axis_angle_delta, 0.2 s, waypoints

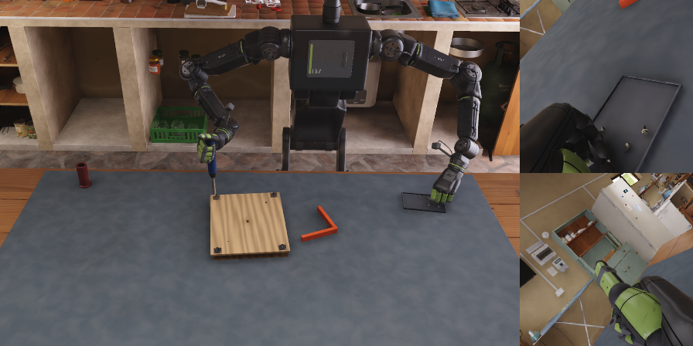R 463 -395 253, 94 33 -5, 34 -93 16, 0, tips 65 95 80, 22 43 68, 5 42 71, -11 40 72, -29 44 71. L 371 395 1, 0 -6 -100, -77 64 -4, 0, tips 18 -36 106, 18 -58 108, 7 -44 74, -9 -40 66, -21 -39 59. Base. Camera 1916 -252 1201, -82 0 -57, 0 100 1

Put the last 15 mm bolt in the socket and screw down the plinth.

right position: 0.0 0.0 0.0; rotation: -0.22 0.98 0.00 0.3; thumb: -0.1 0.0 -0.1; index: 0.0 0.1 -0.4; middle: 0.0 0.1 -0.5; ring: 0.0 0.1 -0.4; little: 0.0 0.0 -0.2
left position: 0.1 0.1 0.4; rotation: -0.38 0.26 0.89 1.1; thumb: 0.0 0.0 0.0; index: 0.0 0.0 0.0; middle: 0.0 0.0 0.0; ring: 0.0 0.0 0.0; little: 0.0 0.0 0.0
base: 0.0 0.0 0.0
